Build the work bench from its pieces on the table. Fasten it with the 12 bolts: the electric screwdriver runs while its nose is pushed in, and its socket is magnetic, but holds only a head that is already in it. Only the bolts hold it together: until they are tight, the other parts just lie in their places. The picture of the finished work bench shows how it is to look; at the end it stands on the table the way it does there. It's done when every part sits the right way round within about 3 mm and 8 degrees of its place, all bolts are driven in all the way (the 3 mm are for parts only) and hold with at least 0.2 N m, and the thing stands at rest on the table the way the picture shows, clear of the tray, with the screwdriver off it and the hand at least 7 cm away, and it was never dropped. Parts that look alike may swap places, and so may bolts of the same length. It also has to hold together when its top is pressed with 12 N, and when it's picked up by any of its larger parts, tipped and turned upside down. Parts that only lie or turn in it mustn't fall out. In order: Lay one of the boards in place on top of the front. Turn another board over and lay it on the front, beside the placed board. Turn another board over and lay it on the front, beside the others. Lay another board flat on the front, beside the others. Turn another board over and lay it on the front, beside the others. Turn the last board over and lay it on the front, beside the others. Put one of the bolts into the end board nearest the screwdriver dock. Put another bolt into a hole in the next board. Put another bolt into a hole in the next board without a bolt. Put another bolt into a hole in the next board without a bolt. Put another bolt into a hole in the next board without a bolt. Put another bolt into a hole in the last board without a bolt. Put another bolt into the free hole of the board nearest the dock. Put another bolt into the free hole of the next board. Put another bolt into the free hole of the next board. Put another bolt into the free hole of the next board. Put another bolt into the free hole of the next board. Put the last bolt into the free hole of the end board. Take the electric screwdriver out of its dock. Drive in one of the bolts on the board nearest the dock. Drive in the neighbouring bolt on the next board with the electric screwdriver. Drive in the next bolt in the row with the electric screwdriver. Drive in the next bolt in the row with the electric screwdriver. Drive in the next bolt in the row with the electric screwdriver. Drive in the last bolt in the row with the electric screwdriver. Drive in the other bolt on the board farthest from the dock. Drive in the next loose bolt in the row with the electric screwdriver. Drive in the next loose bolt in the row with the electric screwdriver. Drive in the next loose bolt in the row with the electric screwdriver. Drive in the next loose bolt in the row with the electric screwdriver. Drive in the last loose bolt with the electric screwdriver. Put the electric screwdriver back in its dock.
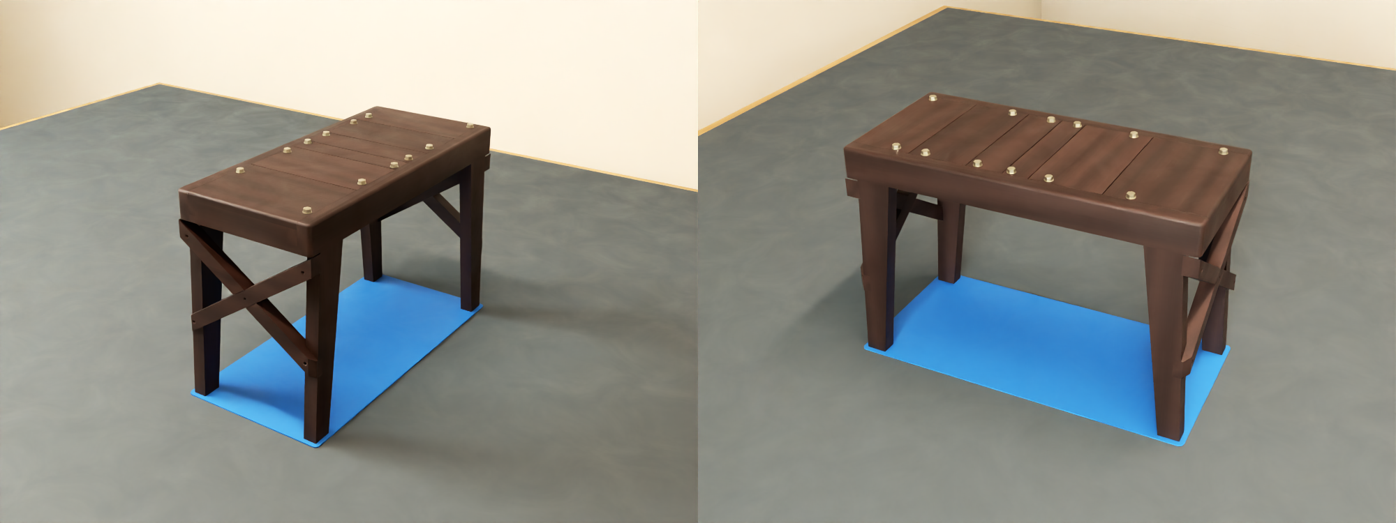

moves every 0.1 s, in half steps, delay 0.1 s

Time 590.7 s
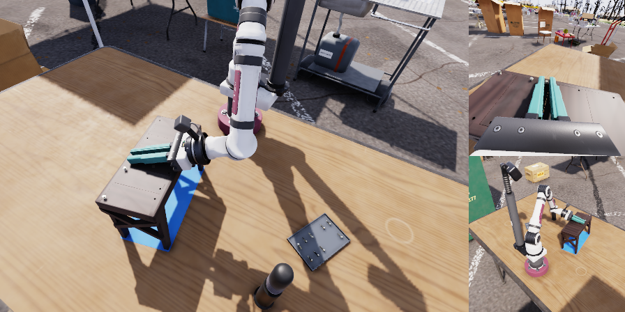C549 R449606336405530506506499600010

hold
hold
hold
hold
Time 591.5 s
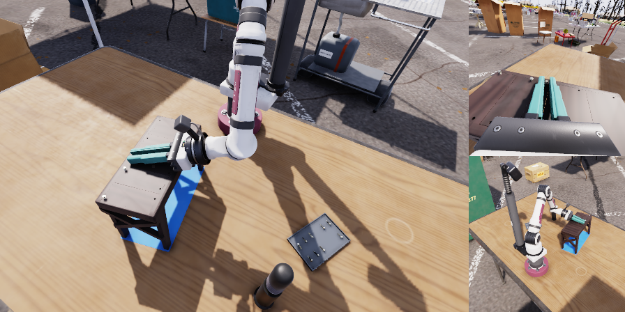C549 R449606336405530506506499600010

hold
hold
hold
hold
hold
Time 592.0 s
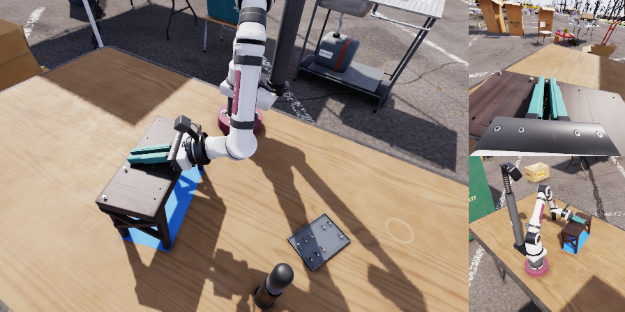C549 R449606336405530506506499600010

hold
hold
hold
hold
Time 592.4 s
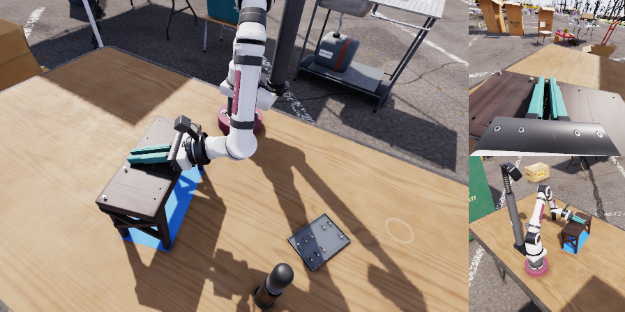C549 R449606336405530506506499600010

hold
hold
hold
hold
hold
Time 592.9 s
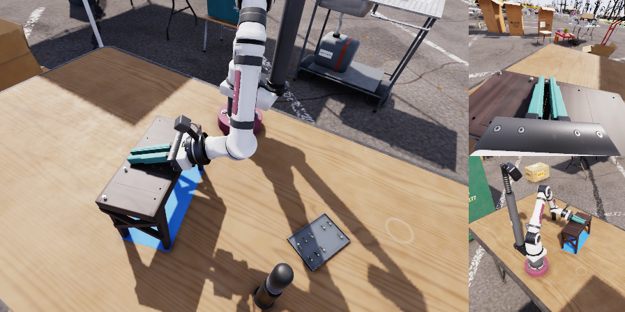C549 R449606336405530506506499600010

hold
hold
hold
R502498499499500498500
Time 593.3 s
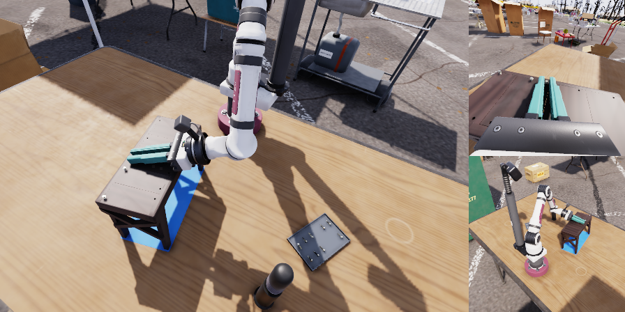C549 R449606336405530506506499600010

R506490499497500499505
R511476496488502500500
R517464493476508498500
R522458485461512497500
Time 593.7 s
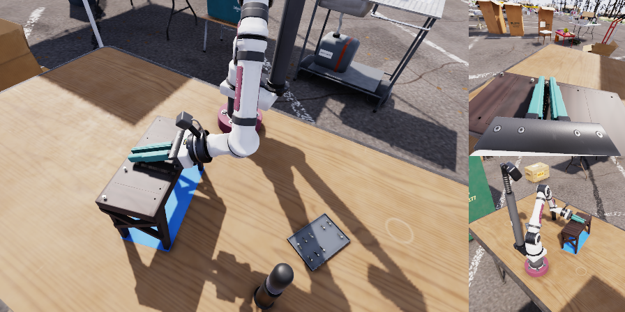C549 R450603336405530506507503600011

R526458476447518496497
R529466470439522494500
R531476466437522495500
R537486465436524493500
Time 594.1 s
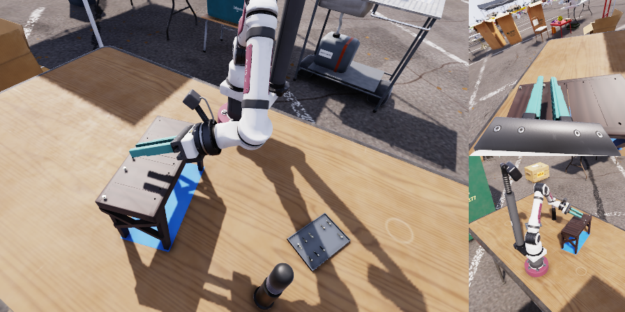C549 R456595331407536505520538590012

R541494463437526490500
R544500461438526489500
R547506461440528488500
R552512461442530487500
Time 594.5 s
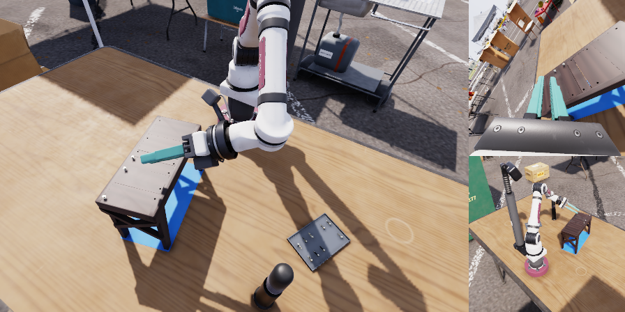C549 R465593323410544504539573557012

R553516460444532486500
R556522461443532484500
R559528462444534483500
R563530461446536482500
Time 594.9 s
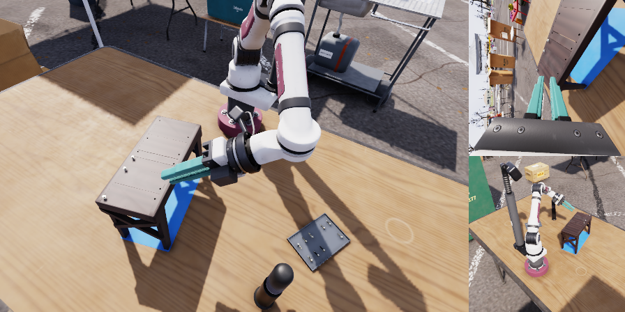C549 R476596315416555504555583510012

R567532464448538481500
R571538466448542481500
R576544468449546479500
R579546469450548478500
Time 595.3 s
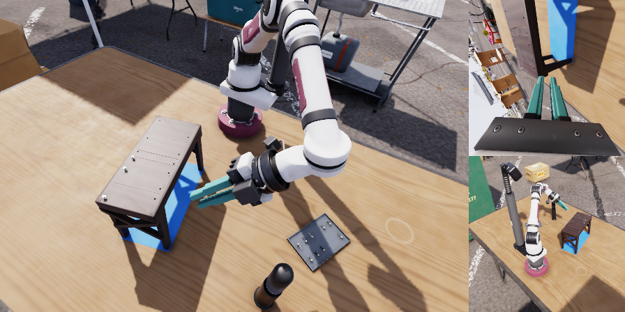C549 R491603307425566503560570460012

R576546472453548478500
R577546477458548478500
R579548480459550477500
R584550482464552477500
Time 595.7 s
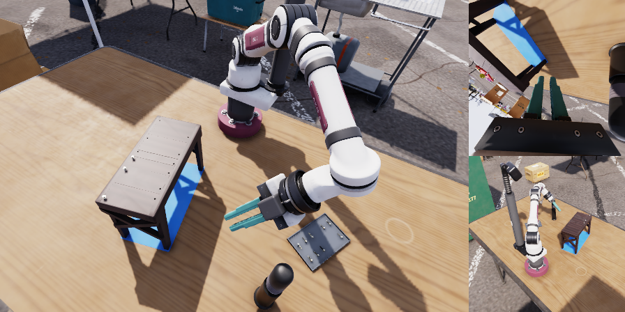C549 R508613301438578504545540420012

R586550485466554478500
R588552489469556478500
R587554494473558476500
R589556498475560477500
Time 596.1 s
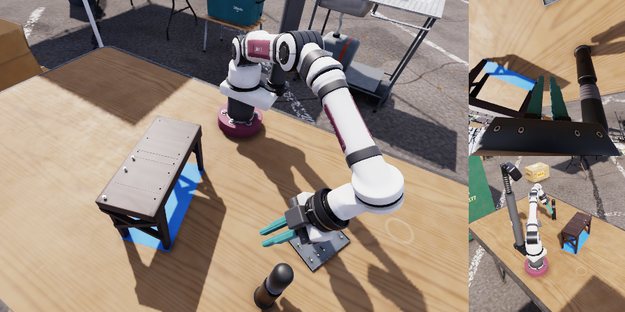C549 R527624297453588505511511401012

R589558498478560478500
R588556500481560479500
R587554503485562478500
R584550505488562479500
